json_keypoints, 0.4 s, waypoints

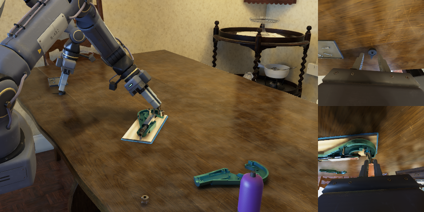R 606 -36 54, 46 -50 -73, 73 68 0, 14. L 406 374 34, -33 9 -94, -28 -96 1, 42. Base. Camera -16 -1023 511, 50 78 -37, 84 -54 1
{"right": {"points": [550.3, 24.1, 141.3, 593.2, -48.1, 53.9, 618.5, -24.7, 53.7]}, "left": {"points": [446.2, 362.8, 147.1, 397.7, 343.8, 34.5, 415.3, 403.5, 34.1]}, "base": [0.0, 0.0, 0.000]}

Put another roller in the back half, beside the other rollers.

{"right": {"points": [550.4, 23.1, 132.5, 598.5, -44.3, 45.0, 613.3, -30.6, 44.9]}, "left": {"points": [446.3, 362.9, 147.0, 397.8, 343.9, 34.5, 415.4, 403.5, 34.0]}}
